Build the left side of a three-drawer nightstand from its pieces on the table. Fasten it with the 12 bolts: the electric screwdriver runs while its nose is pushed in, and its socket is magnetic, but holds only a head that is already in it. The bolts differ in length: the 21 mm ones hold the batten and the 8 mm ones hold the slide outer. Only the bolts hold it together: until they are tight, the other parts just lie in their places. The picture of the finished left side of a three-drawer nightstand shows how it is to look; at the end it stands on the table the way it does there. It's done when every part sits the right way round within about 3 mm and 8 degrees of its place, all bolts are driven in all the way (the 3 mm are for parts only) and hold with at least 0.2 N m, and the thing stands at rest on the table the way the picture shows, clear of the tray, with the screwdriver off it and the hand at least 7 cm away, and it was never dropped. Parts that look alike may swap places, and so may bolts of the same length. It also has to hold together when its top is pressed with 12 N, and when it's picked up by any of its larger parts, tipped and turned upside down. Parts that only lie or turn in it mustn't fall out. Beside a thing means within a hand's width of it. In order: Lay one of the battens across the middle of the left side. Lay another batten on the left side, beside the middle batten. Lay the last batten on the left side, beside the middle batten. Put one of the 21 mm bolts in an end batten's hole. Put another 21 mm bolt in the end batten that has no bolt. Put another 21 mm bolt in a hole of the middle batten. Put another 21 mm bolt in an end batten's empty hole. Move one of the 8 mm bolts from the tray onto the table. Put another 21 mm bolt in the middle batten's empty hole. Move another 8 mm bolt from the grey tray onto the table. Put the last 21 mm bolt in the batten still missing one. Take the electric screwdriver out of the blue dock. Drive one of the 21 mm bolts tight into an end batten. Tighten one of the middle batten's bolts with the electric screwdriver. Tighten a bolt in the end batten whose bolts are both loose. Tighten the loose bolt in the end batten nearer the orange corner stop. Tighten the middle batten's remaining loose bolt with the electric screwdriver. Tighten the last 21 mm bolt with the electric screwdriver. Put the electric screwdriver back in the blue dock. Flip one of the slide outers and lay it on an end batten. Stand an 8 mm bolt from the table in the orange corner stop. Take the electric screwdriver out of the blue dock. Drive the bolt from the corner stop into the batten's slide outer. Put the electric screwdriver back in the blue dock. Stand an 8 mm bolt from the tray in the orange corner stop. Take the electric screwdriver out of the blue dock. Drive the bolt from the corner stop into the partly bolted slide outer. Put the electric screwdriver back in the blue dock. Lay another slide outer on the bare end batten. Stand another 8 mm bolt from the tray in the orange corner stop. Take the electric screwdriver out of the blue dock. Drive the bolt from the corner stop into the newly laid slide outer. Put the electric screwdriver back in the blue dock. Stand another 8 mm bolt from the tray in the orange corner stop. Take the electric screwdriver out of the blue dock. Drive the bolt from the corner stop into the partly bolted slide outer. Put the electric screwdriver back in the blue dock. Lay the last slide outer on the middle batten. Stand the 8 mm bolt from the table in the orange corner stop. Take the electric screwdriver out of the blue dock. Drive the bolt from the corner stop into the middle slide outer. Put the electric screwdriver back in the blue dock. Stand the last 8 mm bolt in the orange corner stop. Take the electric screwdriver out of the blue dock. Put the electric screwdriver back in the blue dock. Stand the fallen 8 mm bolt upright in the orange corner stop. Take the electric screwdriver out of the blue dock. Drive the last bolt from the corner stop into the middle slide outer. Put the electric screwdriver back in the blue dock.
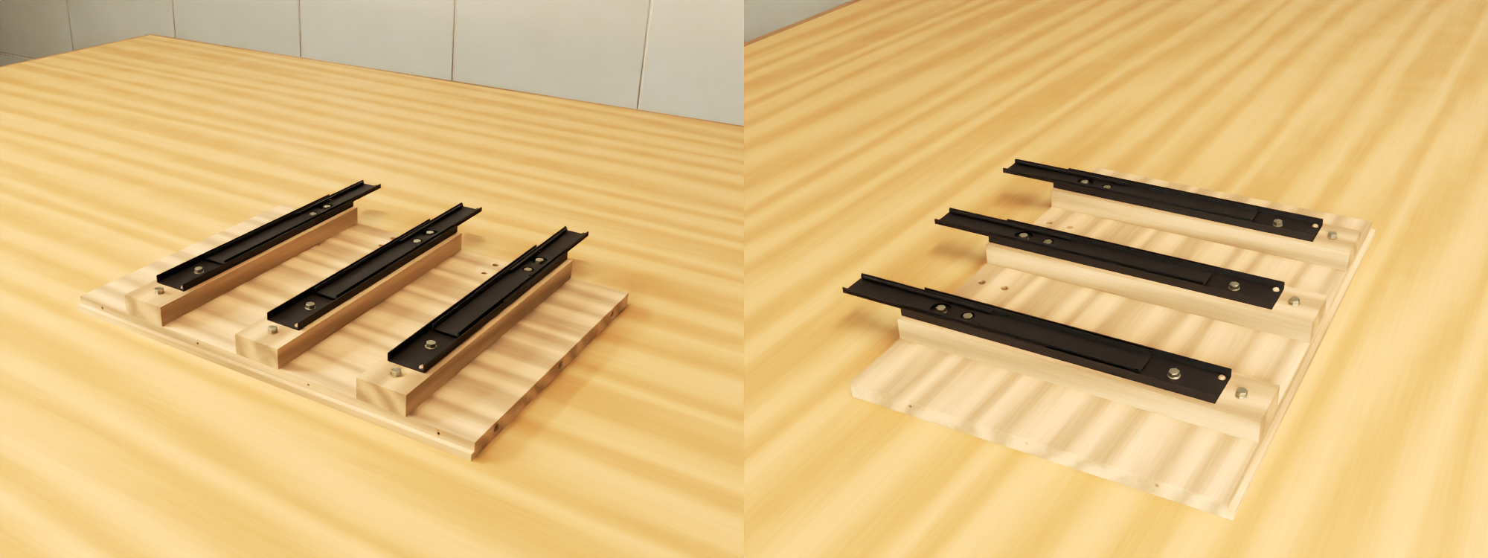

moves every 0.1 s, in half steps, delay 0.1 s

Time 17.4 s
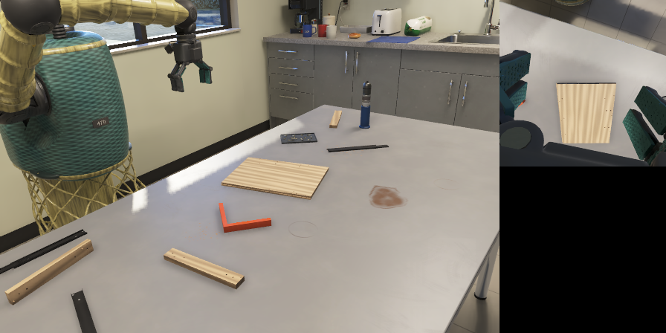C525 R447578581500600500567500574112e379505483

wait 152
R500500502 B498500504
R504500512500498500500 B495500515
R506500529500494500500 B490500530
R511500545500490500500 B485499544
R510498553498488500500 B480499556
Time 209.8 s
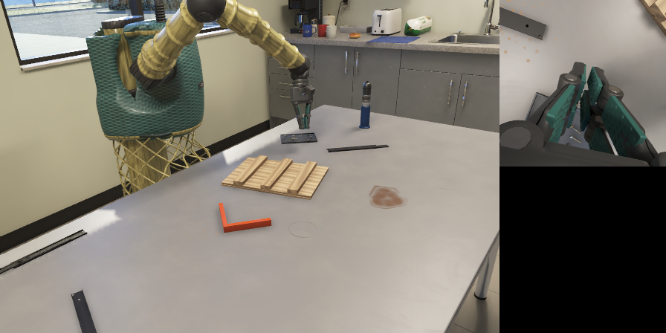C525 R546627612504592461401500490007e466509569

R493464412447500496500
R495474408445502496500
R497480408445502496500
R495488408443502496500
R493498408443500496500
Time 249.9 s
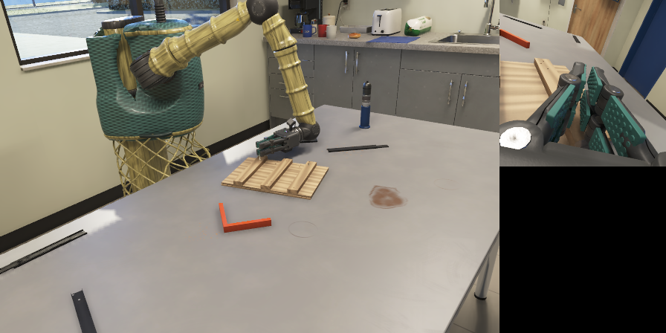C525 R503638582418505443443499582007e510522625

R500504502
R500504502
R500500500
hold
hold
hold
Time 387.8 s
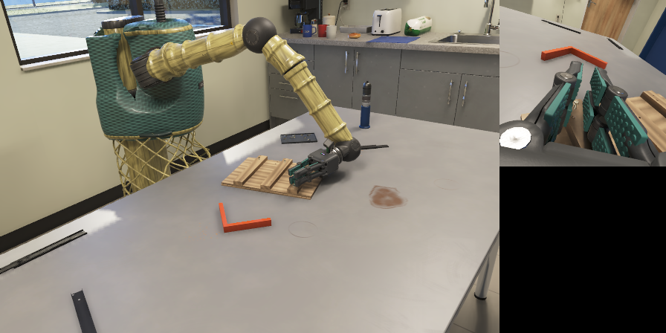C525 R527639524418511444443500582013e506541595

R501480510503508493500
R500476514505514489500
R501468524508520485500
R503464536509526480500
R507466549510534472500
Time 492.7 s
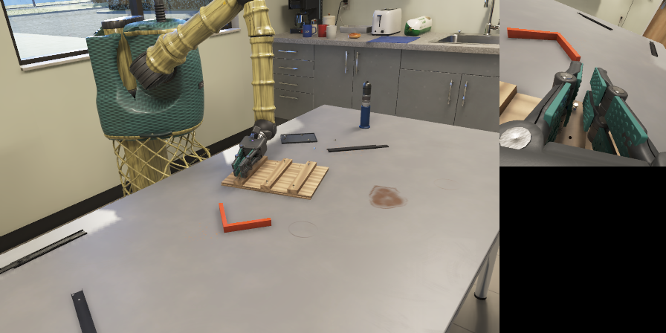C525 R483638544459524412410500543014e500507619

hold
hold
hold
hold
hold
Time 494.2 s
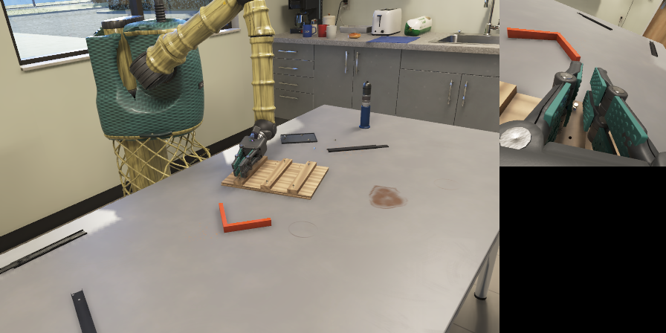C525 R483638544459524412410500543014e500507619

hold
hold
hold
hold
hold
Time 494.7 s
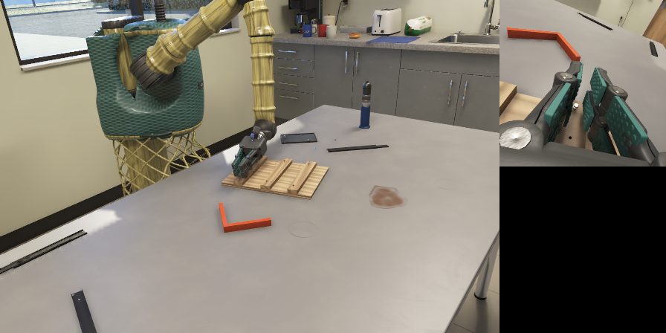C525 R483638544459524412410500543014e500507619

hold
hold
hold
hold
hold
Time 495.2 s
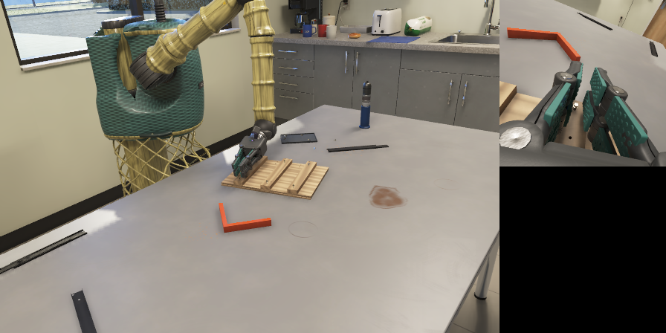C525 R483638544459524412410500543014e500507619

hold
hold
hold
hold
hold
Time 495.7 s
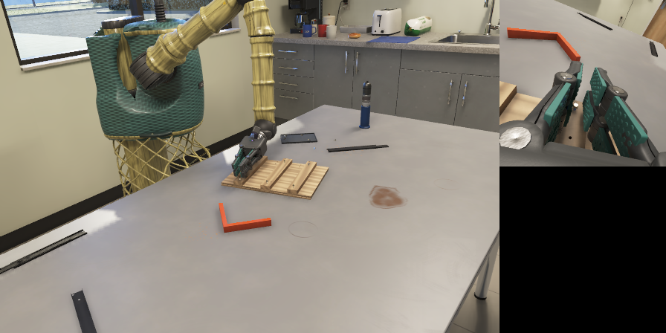C525 R483638544459524412410500543014e500507619

hold
hold
hold
hold
hold
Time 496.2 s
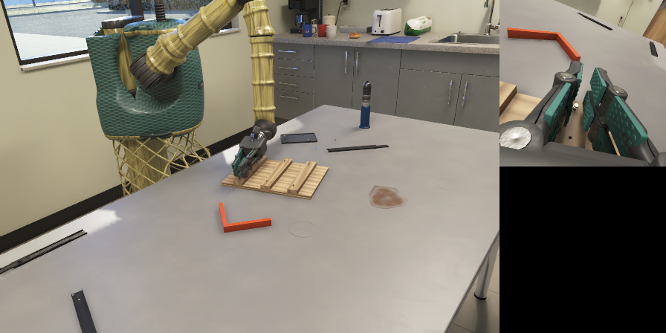C525 R483638544459524412410500543014e500507619

hold
hold
hold
hold
hold
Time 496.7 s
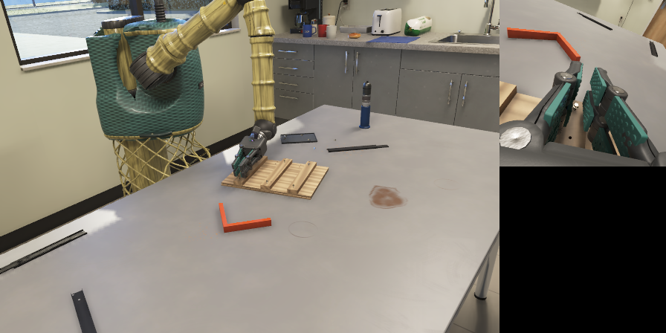C525 R483638544459524412410500543014e500507619

hold
hold
hold
hold
hold
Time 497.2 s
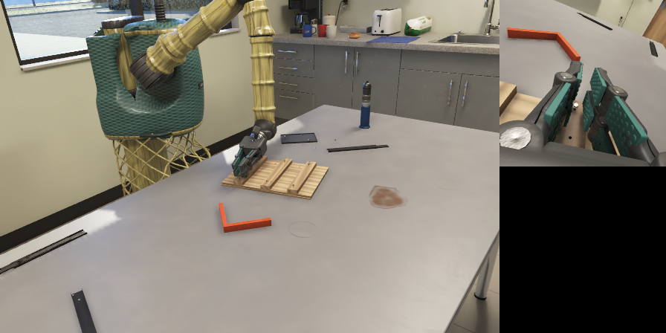C525 R483638544459524412410500543014e500507619

hold
hold
hold
hold
hold
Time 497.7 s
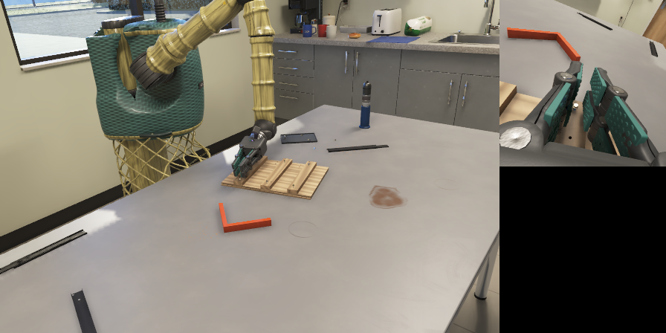C525 R483638544459524412410500543014e500507619

hold
hold
hold
hold
hold
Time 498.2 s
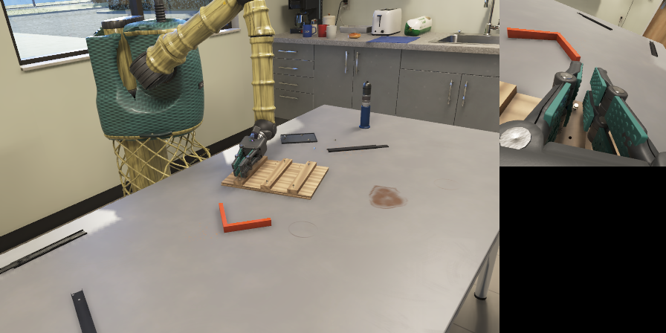C525 R483638544459524412410500543014e500507619

hold
R500496500
R500490502
R501478504502502498500e484476498
R503466504
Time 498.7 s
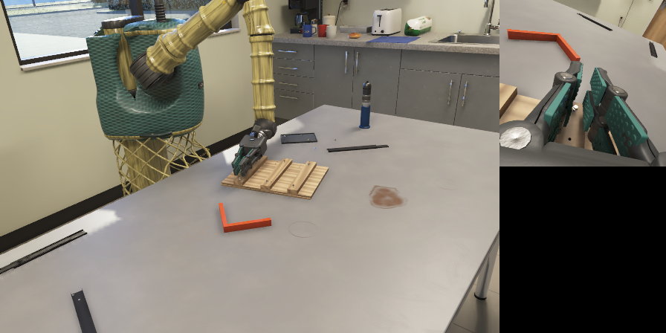C525 R483636544458525413410500543014e499504620

R509452509504502497500
R518442516508504497500e452436507
R525432523509508495500
R532428528511508492505e434426507
R541428534513510492500
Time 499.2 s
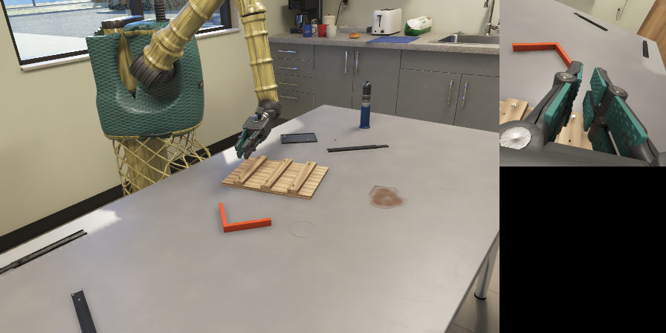C525 R488622548456532416412501547014e489491622

R550434541515512492503
R558442550515512492500e446454502
R565448555515512490505
R571456558515512490500
R576462564515512490504e481486497
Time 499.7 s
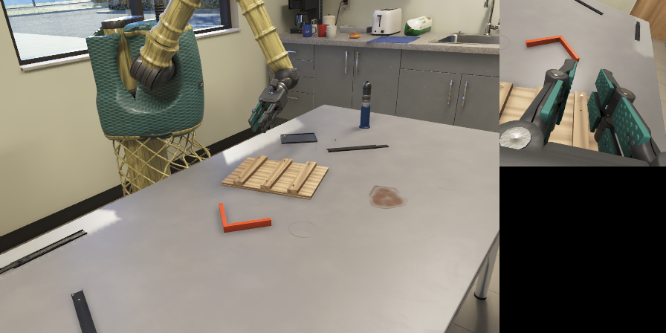C525 R505604563451549428418501557026e472475624

R576464568515512490500
R575466570516512488505
R573472570514512488500e500500500
R573478570514512488504
R572482566514512488500
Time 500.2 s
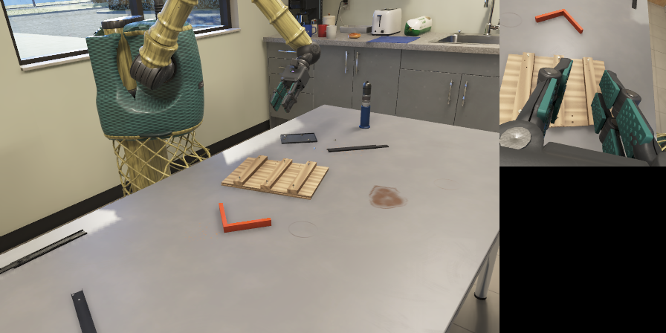C525 R523596581450562440424502565040e469473624

R572480566514512488504
R575482568514514486500e516512498
R576486568514514486505
R578492565514512486500
R576494568512512486504
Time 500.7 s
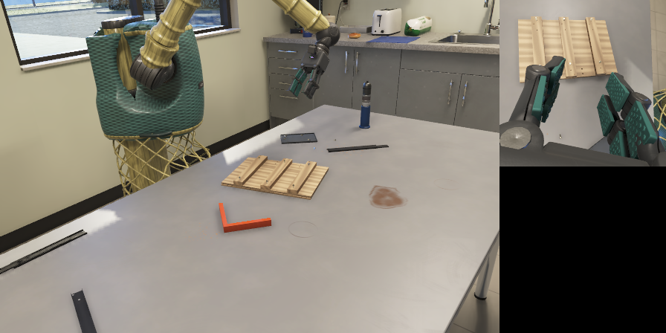C525 R546591601453576456433501574051e475476626

R577494570512512484500e529524506
R579492569514512484504
R580494567514512484500
R582498567512512484505
R583502571512512484500
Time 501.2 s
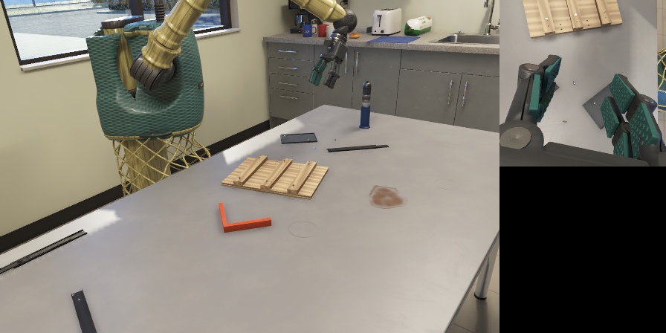C525 R567588620460587471442501581067e483483629

R581502571512512484500
R579502571512512482503
R579502569510512482504e535532515
R581502569510512482500
R582504567511514480500
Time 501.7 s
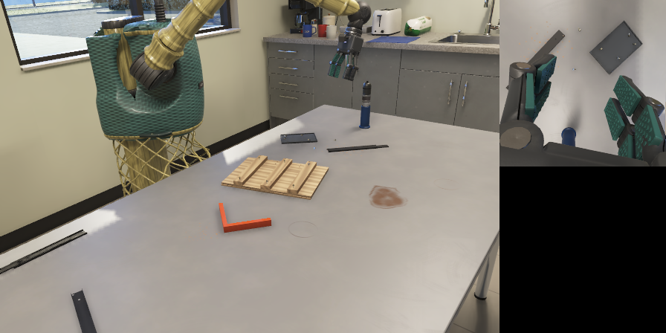C525 R587588637470594482451501587070e491490634

R582506567511514478500
R580510565511514478500
R575512560509514478500
R568514553509512478500
R557514546509512480500
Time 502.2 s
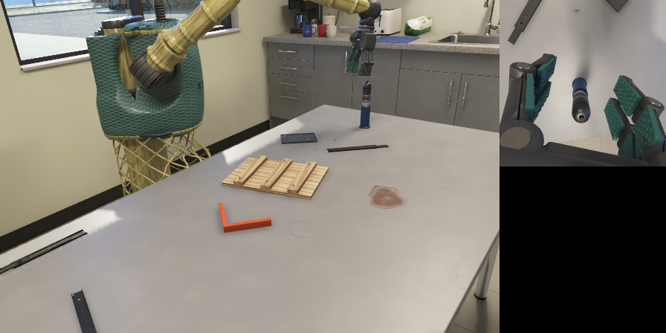C525 R610589656489599495463500593070e502501642

R546514538508510483500
R535516529504508487500
R523516519503506490500
R512510510503504493500
hold
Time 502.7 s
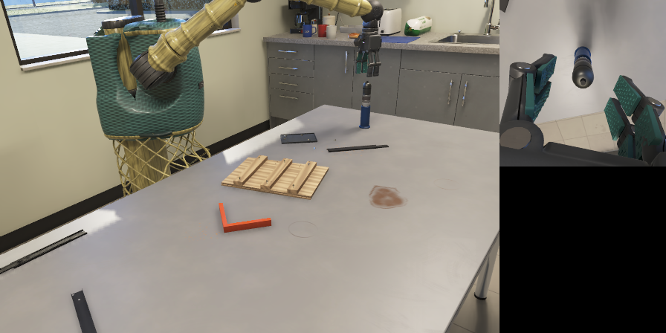C525 R618593663499600500469500595070e504504644

R500500500
hold
hold
R500500500
hold
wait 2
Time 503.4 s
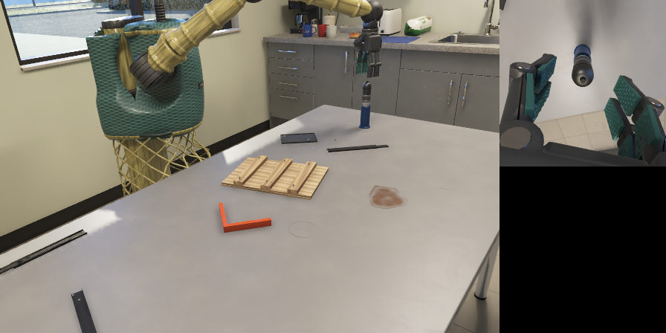C525 R619593663499600500469500595070e504504644

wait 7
R500504502
R503510504
R505522505
R507534505
R507548503
R502556502500500498492
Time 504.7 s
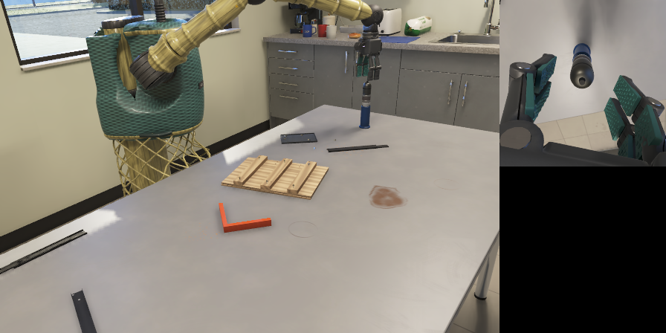C525 R620599664499600500469500595070e507508645

R500560502
R498560502500500500490e513524494
R498554502
R500540502
R498524502
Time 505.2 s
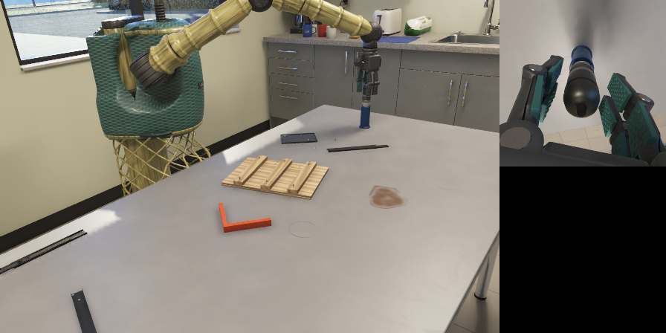C525 R620614664499600500469500595056e510514644

R498512500
R500504500
hold
hold
hold
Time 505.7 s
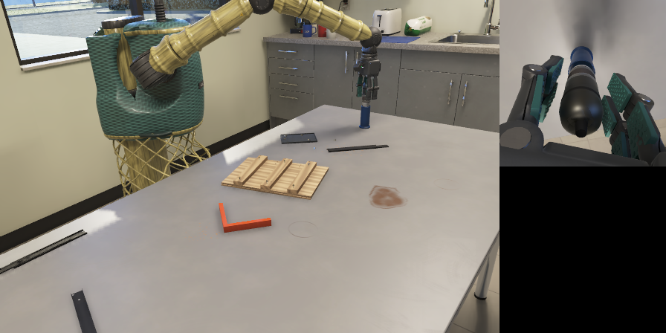C525 R620617664499600500469500595056e510514644

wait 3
R500500500500500500488
R500500498
R499500496500500500460
R500498498500500500460
R500500500500500500490
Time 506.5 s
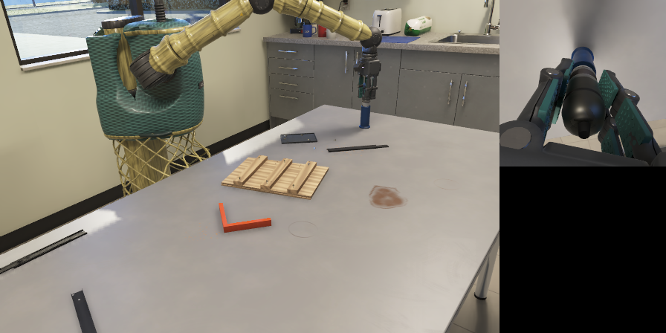C525 R620617664499600500469500595033e510514644

R500500500500500500490
R500500500500500500490
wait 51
R500498500
R500494500
R498490500
R498480502
R498472502
R500462502
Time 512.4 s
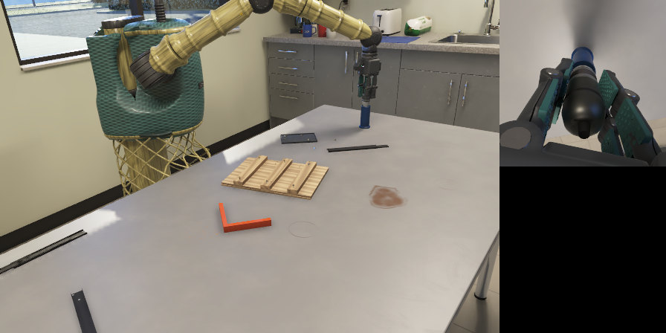C525 R620615664499600500469500595033e509513644

R498452500
R496440499
R491432495500498500500
R488432486500494500500
R480436475500492500500
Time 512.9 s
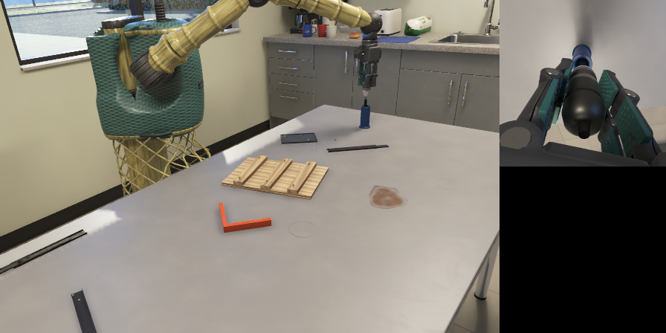C525 R619602664499600500469500595033e506507644

R470442460500490500500
R460448445496486503500e463458457
R453460438498482502500
R445472429500482502500
R440484422500482500500
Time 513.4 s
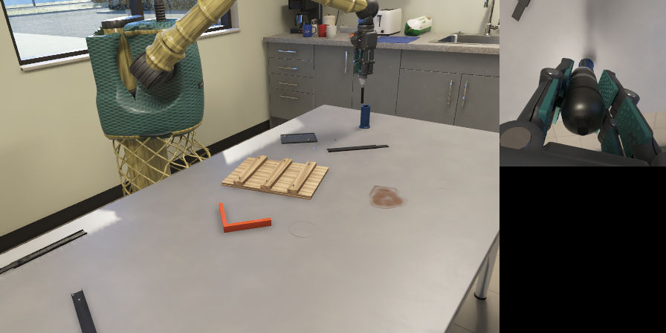C525 R609587650500600500456500590033e494493630

R437492416500480500500
R435496416500482502500
R435496414500482502500
R435494414500482500500
R435496414500482500500
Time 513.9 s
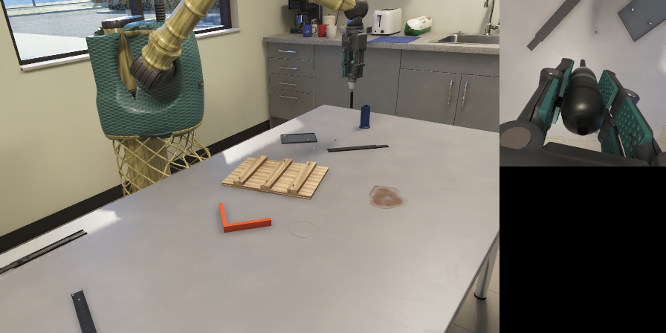C525 R593586629500600500442500582033e481486615

R437498414498482500500e443492429
R437504416498484502500
R435510416500484502500
R434512419500484500500
R436514418500482500500
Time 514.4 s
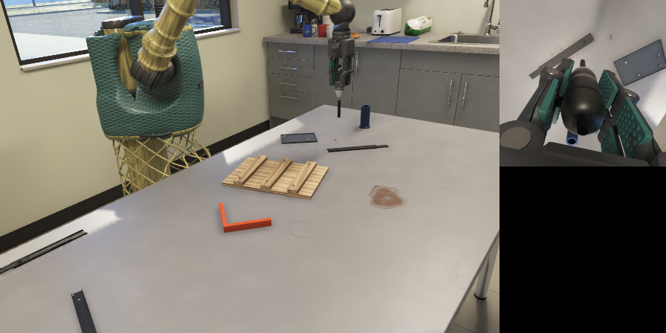C525 R576587605500600500430500571033e465483596

R438514418500482500500
R435520416500482502500
R435524416498482502500e442516438
R438530422498482500500
R443536429500484500500
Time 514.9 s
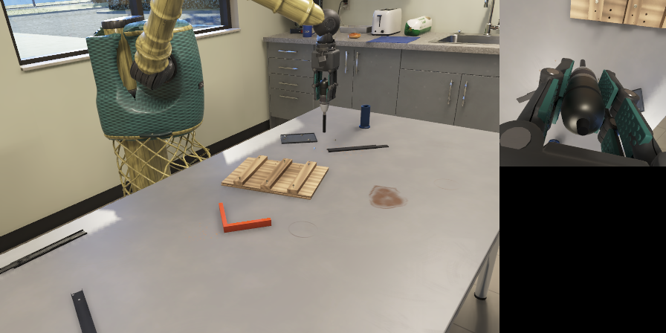C525 R558593581500600500418500558033e448485578

R453542440500484500500
R461544451498486500500
R470540462498488500500
R478532471500490500500
R486524484
